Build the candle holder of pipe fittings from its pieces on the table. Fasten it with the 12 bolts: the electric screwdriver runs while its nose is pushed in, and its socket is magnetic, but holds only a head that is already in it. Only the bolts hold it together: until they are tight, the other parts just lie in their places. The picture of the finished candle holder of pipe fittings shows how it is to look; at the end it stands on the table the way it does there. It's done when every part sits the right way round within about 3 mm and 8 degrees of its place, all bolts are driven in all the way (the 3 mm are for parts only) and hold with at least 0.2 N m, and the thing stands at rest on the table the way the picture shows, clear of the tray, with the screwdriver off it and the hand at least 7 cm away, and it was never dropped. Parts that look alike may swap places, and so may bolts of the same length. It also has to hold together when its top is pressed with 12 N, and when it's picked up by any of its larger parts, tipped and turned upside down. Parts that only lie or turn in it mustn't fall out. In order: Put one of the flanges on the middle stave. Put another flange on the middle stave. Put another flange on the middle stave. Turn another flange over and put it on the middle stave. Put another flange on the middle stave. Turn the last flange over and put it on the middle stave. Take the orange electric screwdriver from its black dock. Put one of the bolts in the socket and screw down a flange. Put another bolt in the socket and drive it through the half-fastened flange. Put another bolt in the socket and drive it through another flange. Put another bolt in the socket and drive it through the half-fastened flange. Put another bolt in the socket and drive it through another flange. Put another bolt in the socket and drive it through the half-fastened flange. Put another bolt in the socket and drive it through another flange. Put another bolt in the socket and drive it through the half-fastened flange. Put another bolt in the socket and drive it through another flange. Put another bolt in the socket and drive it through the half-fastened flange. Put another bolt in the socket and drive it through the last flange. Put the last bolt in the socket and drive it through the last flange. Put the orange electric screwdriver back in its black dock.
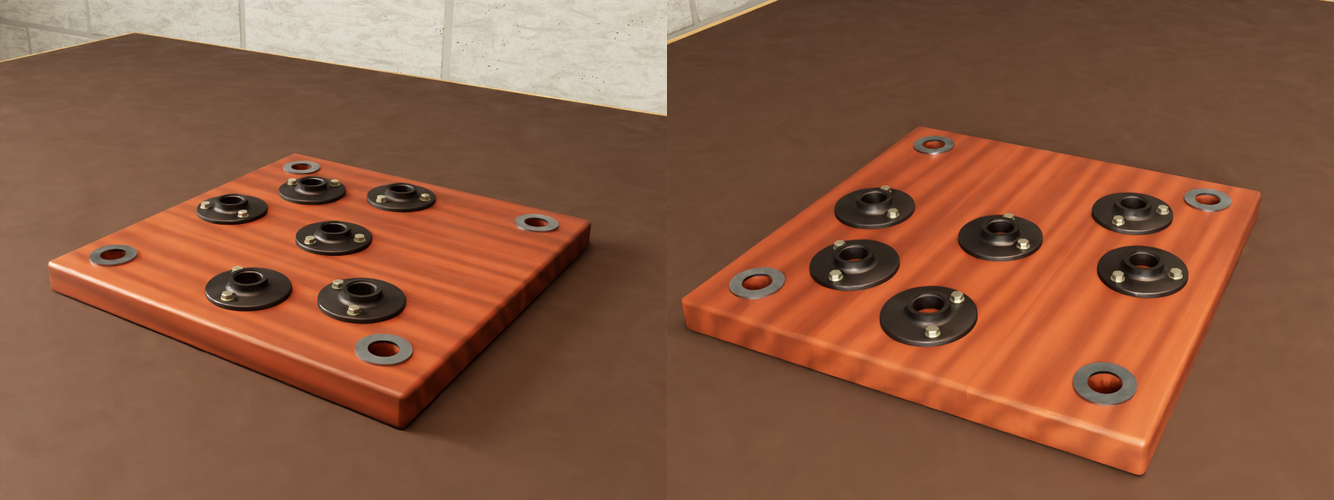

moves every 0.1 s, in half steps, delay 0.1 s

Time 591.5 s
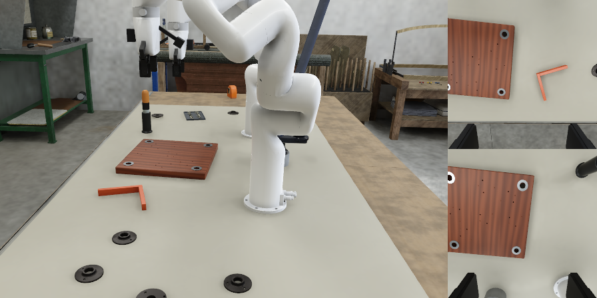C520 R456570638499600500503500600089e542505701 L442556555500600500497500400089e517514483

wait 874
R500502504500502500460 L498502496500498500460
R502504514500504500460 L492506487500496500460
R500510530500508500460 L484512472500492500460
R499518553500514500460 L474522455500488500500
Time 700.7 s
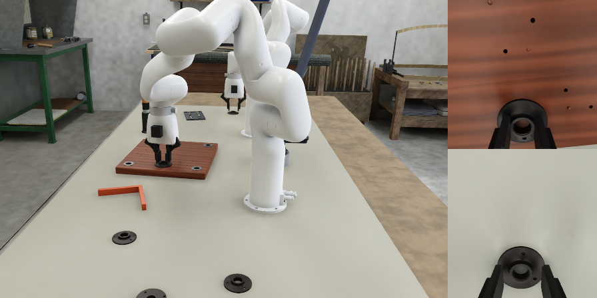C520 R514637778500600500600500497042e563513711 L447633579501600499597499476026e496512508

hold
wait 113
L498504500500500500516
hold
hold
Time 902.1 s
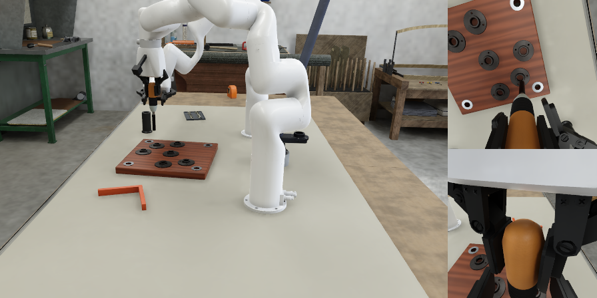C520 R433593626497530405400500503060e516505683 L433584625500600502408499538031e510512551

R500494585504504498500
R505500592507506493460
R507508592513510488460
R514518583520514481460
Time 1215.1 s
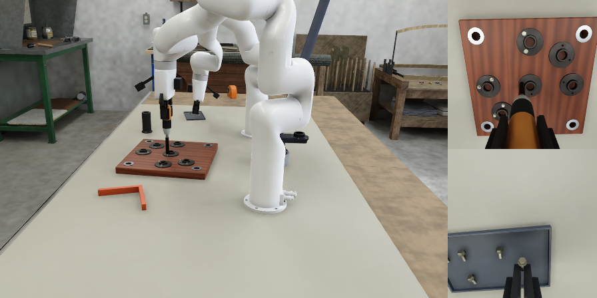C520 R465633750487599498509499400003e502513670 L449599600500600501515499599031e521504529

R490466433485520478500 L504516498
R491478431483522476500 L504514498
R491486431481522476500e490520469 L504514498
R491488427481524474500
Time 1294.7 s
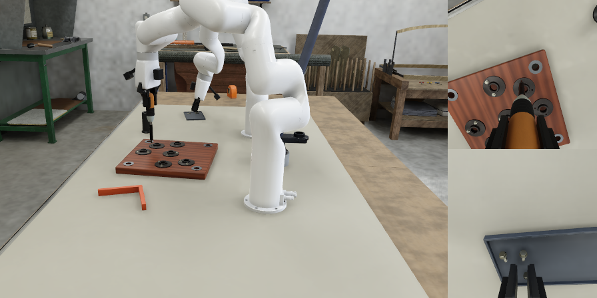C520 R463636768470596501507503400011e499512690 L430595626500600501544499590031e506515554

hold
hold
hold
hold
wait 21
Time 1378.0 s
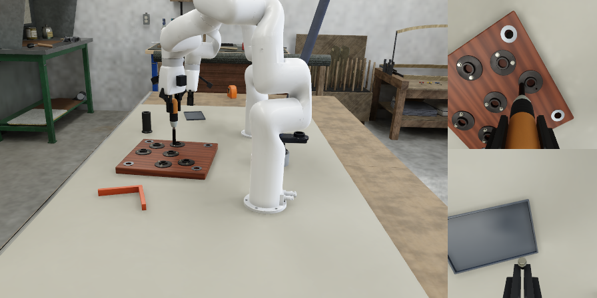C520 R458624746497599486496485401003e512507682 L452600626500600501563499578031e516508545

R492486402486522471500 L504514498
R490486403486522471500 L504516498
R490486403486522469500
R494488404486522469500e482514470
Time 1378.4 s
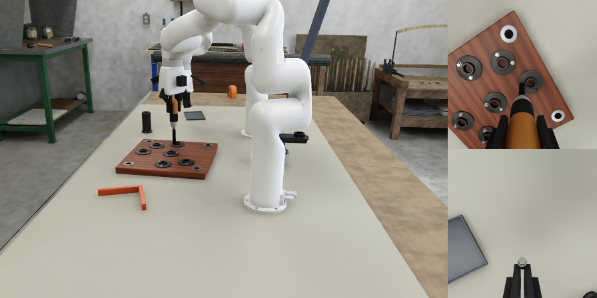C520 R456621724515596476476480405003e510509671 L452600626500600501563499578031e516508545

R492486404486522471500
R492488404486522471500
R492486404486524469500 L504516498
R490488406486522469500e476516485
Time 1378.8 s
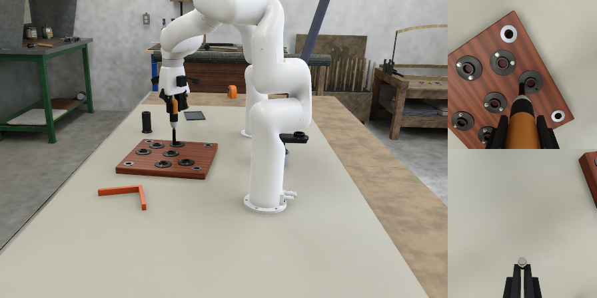C520 R454618704529588463456478413003e507511666 L452600626500600501563499578031e516508545

R488488407486522471500
R488488405486522471500
R488486407486524471500e480516484
R490488404486522471500
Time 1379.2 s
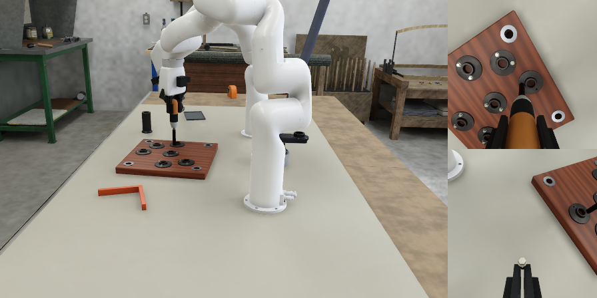C520 R452615683540577450438482424003e503514663 L452600626500600501563499578031e516508545

R490486403486522471500 L504516498
R488486405486524471500e484514488
R489488409487524473500
R489490413487522473500
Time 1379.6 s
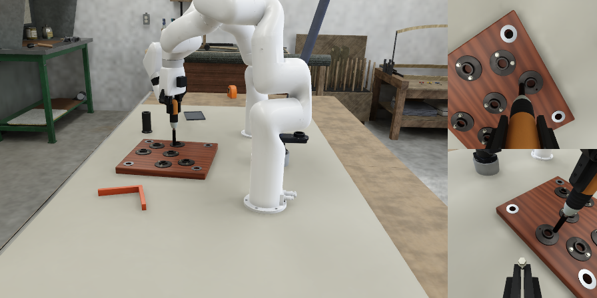C520 R449612662545563436423491437003e500517660 L452601626500600501563499578031e516508545

R492488416487520475500e490512487 L504516498
R494488432490516481500
R494490450492512487500
R497490474497508492500 L504516498
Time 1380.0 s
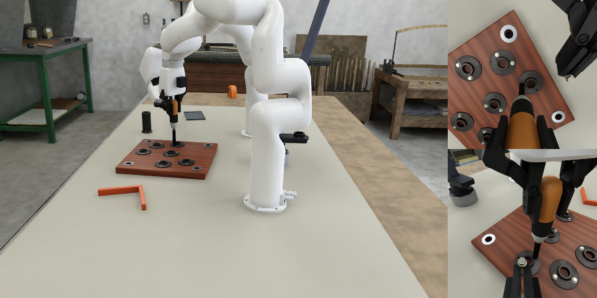C520 R447610646545550426414500448003e498519658 L452601626500600501563499578031e516508545

R501486490
R500490498
hold
hold
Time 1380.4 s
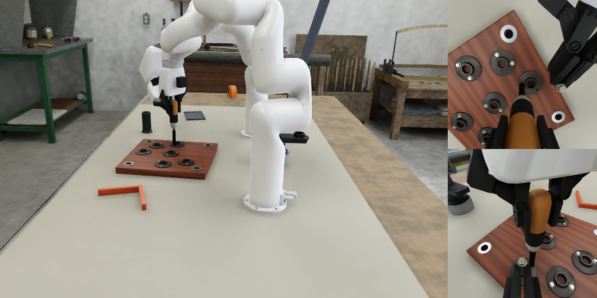C520 R447608644544548424413501450003e499518658 L452601626500600501563499578031e516508546

hold
L504508498
L502500500
L500496500
L500494500
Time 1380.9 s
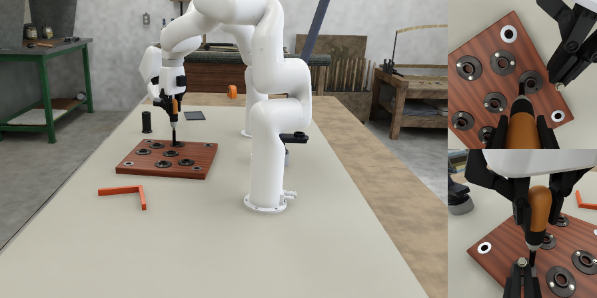C520 R447608644544548424413501450003e499518658 L452600626500600501563499578031e516508545

L500484500
L500472502
L500466502
L502472500
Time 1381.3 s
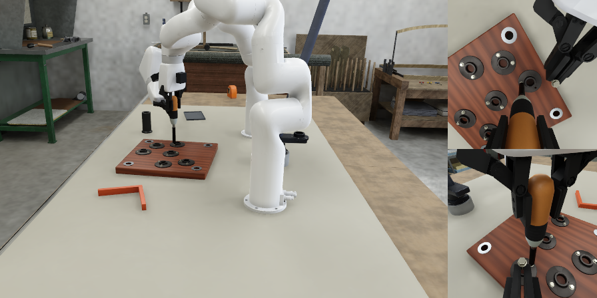C520 R447608644544548424413501450003e499518658 L452596626500600501563499578031e516508545

L500478500
L500482502
L500492500
hold
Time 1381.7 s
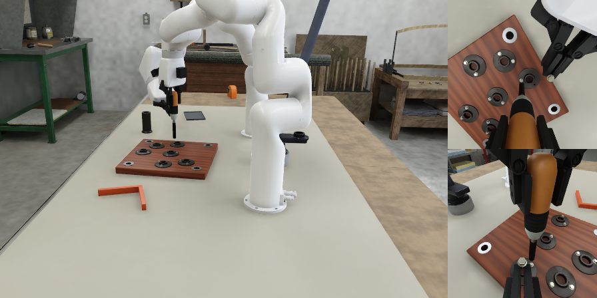C520 R447608644544548424413501450003e499518658 L452593626500600501563499578031e516508544

hold
hold
hold
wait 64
Re500492518
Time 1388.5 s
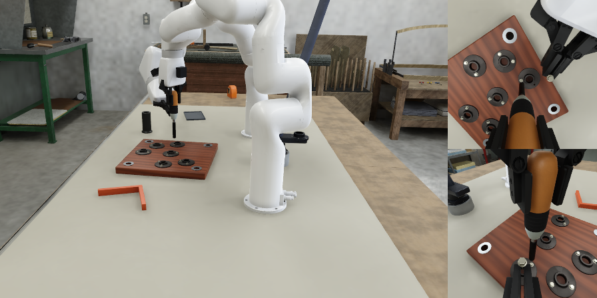C520 R447608644544548424413501450003e499518658 L452592626500600501563499578031e516508544

Re502478546
R500500502500500500500e506474564
Re508468584
Re510476565
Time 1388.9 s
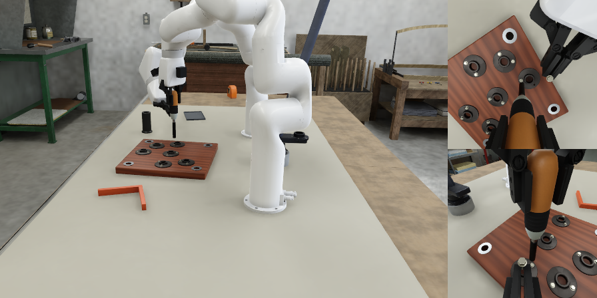C520 R447608644545547424413502450003e499515665 L452592626500600501563499578031e516508544

Re508484551
Re506488548
Re505492542 L500498500
Re505494538
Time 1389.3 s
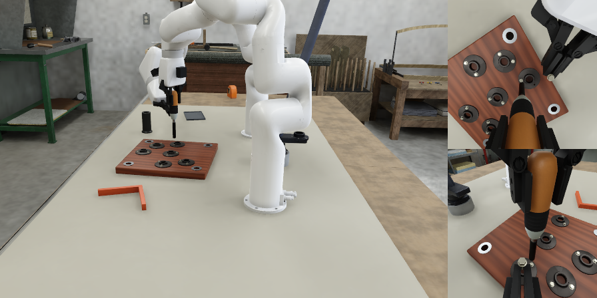C520 R447608644544548424413501450003e501512678 L452592626500600501563499578031e516508544

Re505496538
Re502498536
hold
hold
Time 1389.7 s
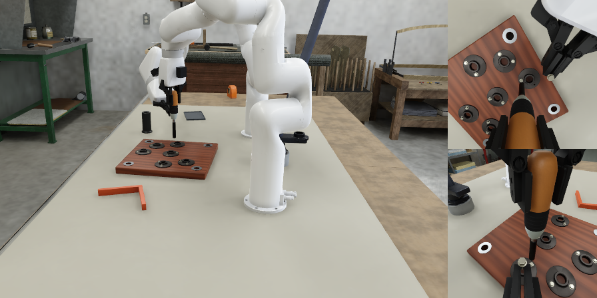C520 R447608644544548424413501450003e502511686 L452592626500600501563499578031e516508544

hold
R500500500
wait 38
L500494500
L500484500
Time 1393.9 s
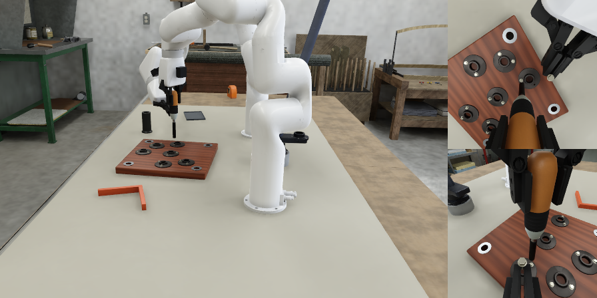C520 R447608644544548424413501450003e502511687 L452592626500600501563499578031e516508544

L500468502500498500500
L499450506500492500500
L498436512500482500500
L497430521500472500500
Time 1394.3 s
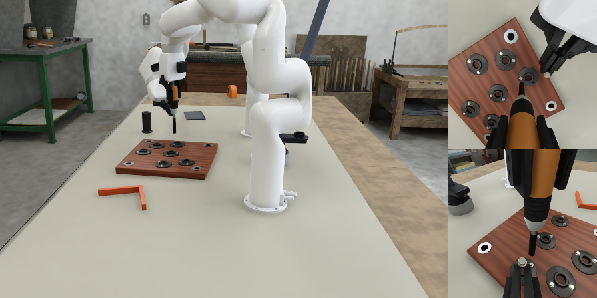C520 R447608644544548424413501450003e502511687 L452586627500600501561499580031e517507543

L497432525498466500500
L497440525498466500500
L497446525500466500500
L497450525500464500500
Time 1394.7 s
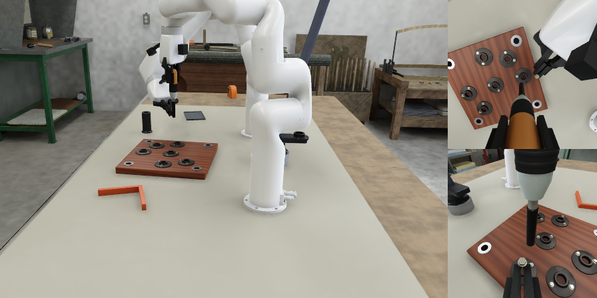C520 R447608644544548424413501450003e502511687 L451571631499600501540499592031e516508546

L497452527500466500500
L496462531500468500500
L496480531500474500500
L497504525500486500500
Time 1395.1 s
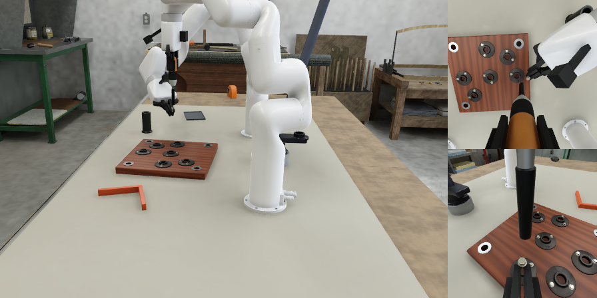C520 R447608644544548424413501450003e502511687 L451561637499600501515499599031e513511552

L496512517
L497508506500498500500
hold
hold
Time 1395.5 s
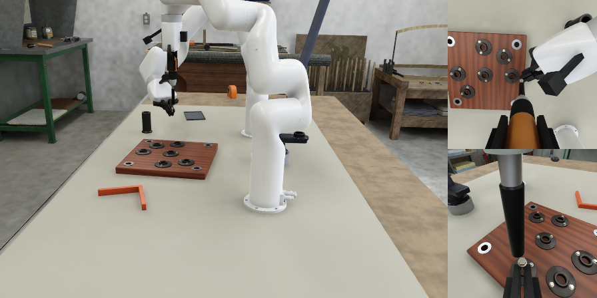C520 R447608644544548424413501450003e502511687 L450563641500600501508500600031e512514555

hold
hold
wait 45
L500498500502512500500
L500498500502528500500
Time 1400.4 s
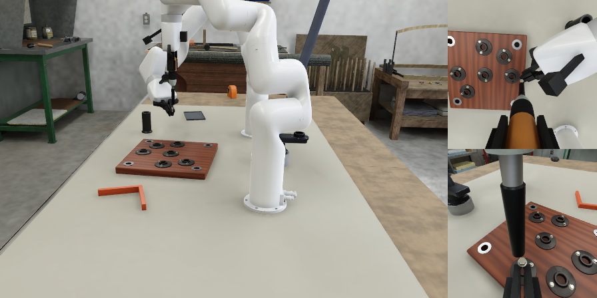C520 R447608644544548424413501451003e502511687 L450563641499600501509499600031e512514555

L500498498500536500500
L502500498500536500500
L500500498500534500500
L498498500500534500500
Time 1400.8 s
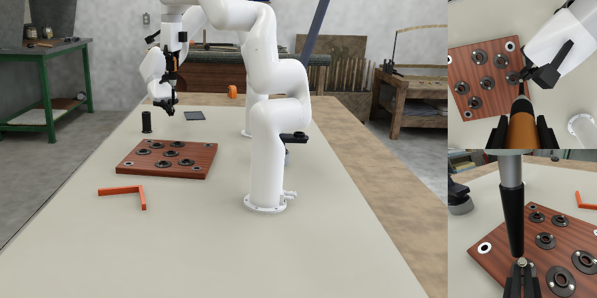C520 R447608644544548424413501450003e502511687 L450563640500600501535499594031e512513554

L500498502500524500500
hold
L500500498500502500500
hold
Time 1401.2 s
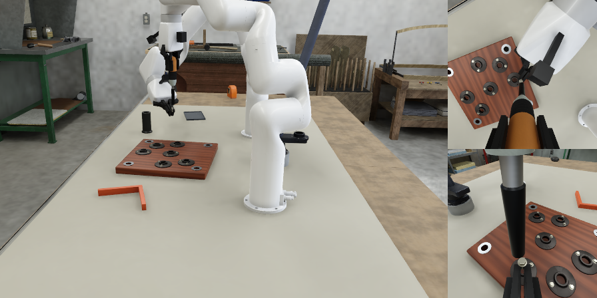C520 R447608644544548424413501450003e502511687 L450563641500600501548499588031e511513554

hold
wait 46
R500498500
R502494500500500498500
R504490500
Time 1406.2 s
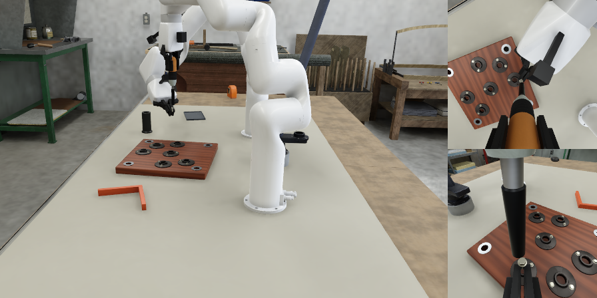C520 R447607644544548424413502450003e502511687 L450563641500600501548499588031e511513554

R504488500
R504490501500498498500
R502492502
R500494500
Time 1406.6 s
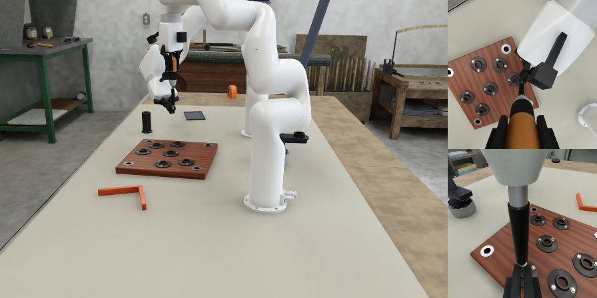C520 R448605644545547424413503450003e503510687 L450563641500600501548499588031e511513554

R500494500
R500494500 L500498500
R500494500
R500494500
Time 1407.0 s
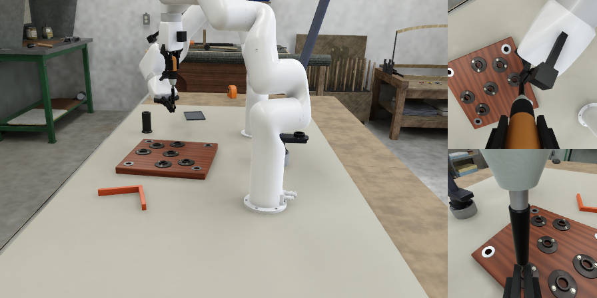C520 R448604644545547424414503450003e503510687 L450562641500600502548499588031e511513554

hold
R500496500498500500500
hold
R500498500
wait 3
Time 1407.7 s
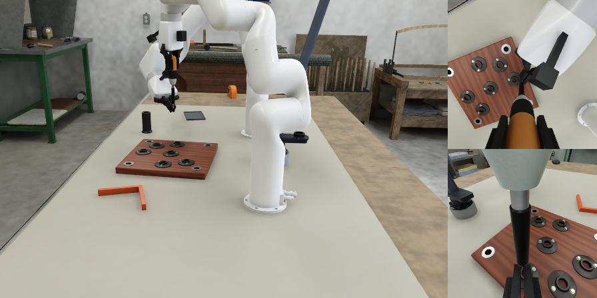C520 R448604644545547424414502450003e504510687 L450562641500600502548499588031e511513554

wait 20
R500498498
R501498496
hold
R502502498
hold
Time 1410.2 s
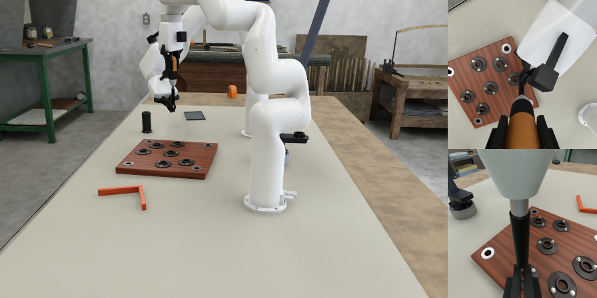C520 R448604644545547424414502450003e504510687 L450563640500600501548499588031e511513554

R500500500
hold
R498498502
hold
hold
hold
R500500500
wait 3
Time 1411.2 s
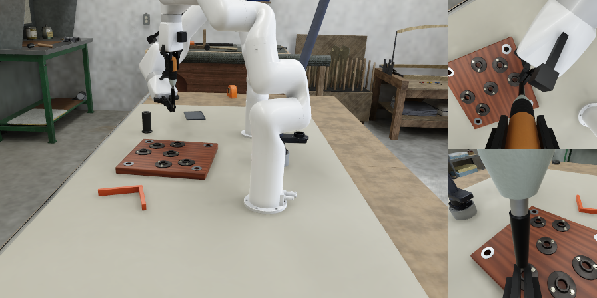C520 R448604644545547424414502450003e504510687 L450563640500600501548499588031e511513554

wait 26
R500500500500500500514
R500500500500500500505
hold
hold
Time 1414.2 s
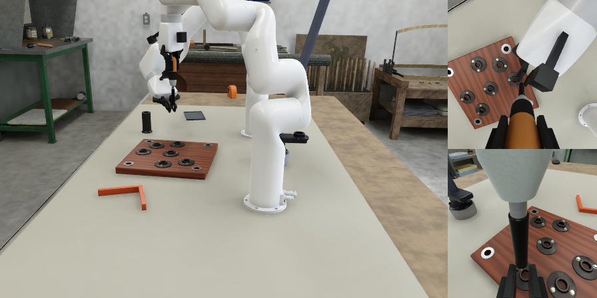C520 R448604644545547424414502450018e504510687 L450563641500600501548499588031e511513554

hold
hold
hold
R497500508
R490500519
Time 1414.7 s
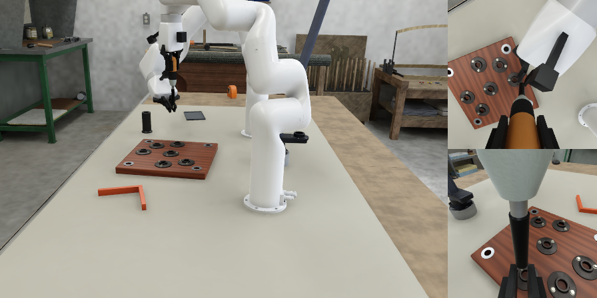C520 R448604644545547424414502450011e504510687 L450563641500600501548499588031e511513554

R483494542 L504492498
R484486564500500500531 L511486491
R496474583 L520508485
R516464583 L526548481
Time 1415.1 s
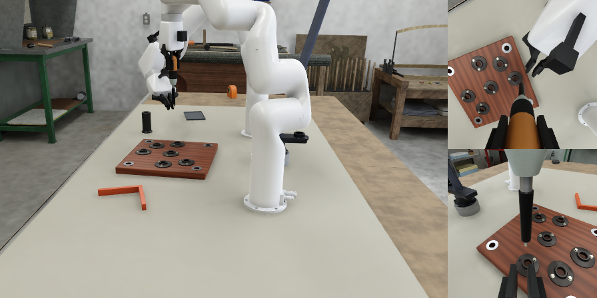C520 R445602653545547424413502450011e502511689 L451562640500600501548499588031e512512553

R524460582 L533580474
R526464575 L534584469
R521472558 L527576472
R513482537 L518570482
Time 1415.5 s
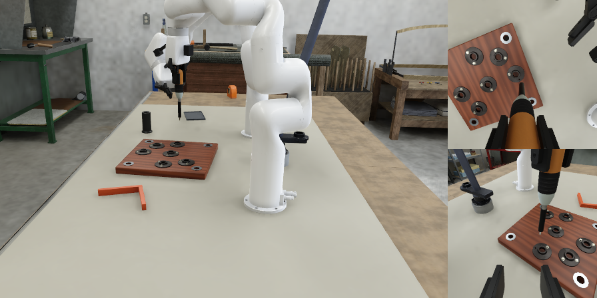C520 R450594671544547424413502450043e507509692 L457576634500600501548499588031e517508545

R506490517 L509556491
R501496508 L505550493
L501542494
L502532498
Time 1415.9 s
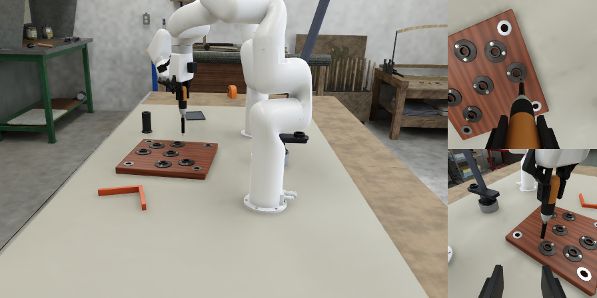C520 R452592676545547424413502450042e508508693 L460590631500600501548499588031e518507543

L500518500
hold
hold
hold
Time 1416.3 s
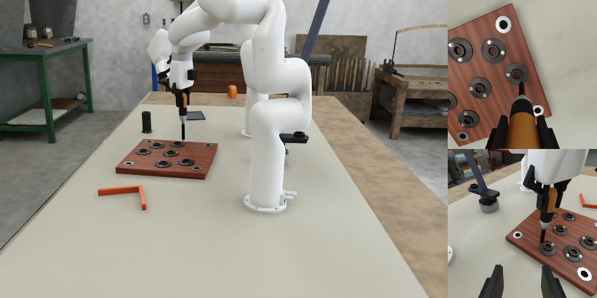C520 R452592676545547424413502450042e508509693 L460595631500600501548499588031e517508544

hold
hold
hold
hold
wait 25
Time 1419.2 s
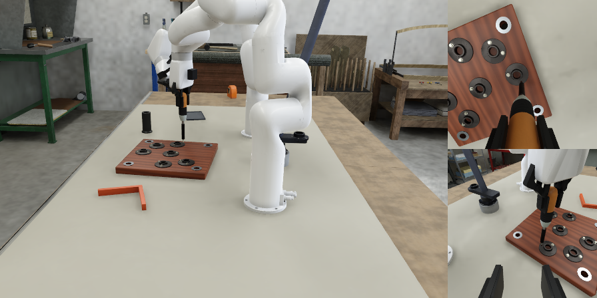C520 R452592676545547424413502450042e508509693 L460595631500600501548499588031e517507544

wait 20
L500502500
L500506500
L500508498
L500506498
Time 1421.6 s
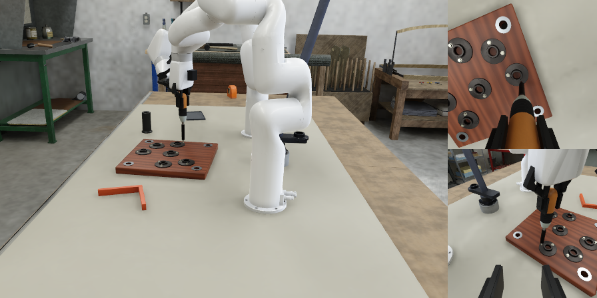C520 R452592676545547424413502450042e508509693 L460596631500600501548499588031e517508544

hold
L500502500
L500502500
L500504500
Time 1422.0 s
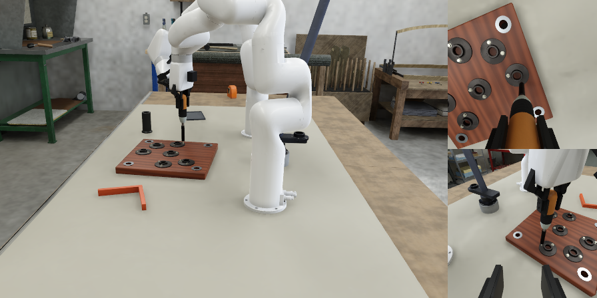C520 R452592676545547424413502450042e508509693 L460597631500600501548499588031e517508544

L500502500
hold
hold
hold
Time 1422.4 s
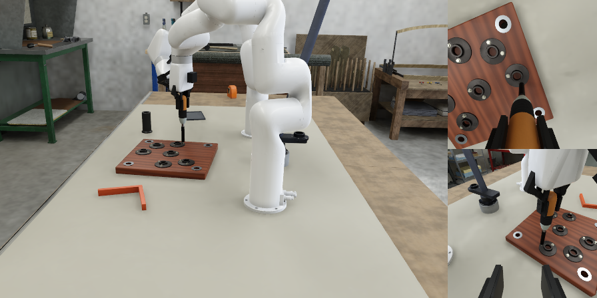C520 R452592676545547424413502450042e508509693 L460598631500600501548499588031e517508545

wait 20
L500504500
L500508500
L502512500
L502510500
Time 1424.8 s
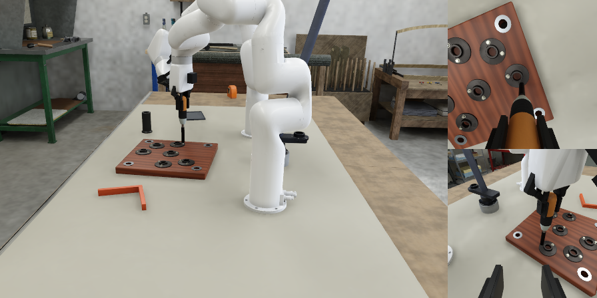C520 R452592676545547424413502450042e508509693 L460599631500600501548499588031e517508545

L504514498
L503518496
hold
L502514498
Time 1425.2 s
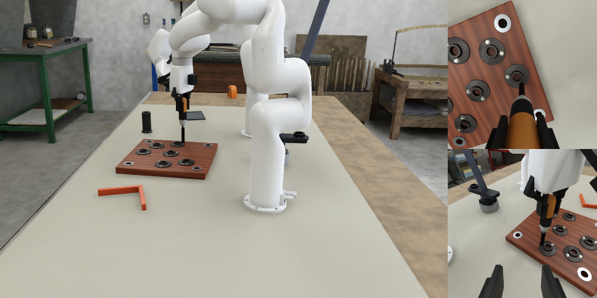C520 R452592676545547424413502450042e508509693 L460600631499600502548499588031e517508545

hold
hold
L504514498
hold
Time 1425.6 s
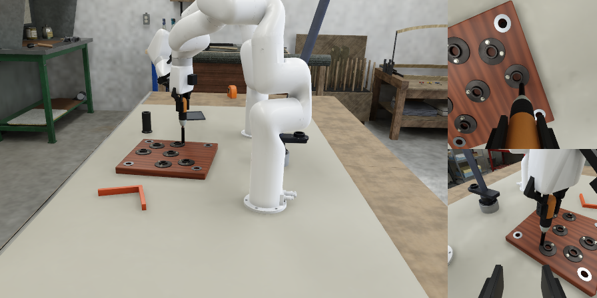C520 R452592676545547424413502450042e508509693 L460600631500600502548499588031e517508545

hold
L502514498
hold
hold
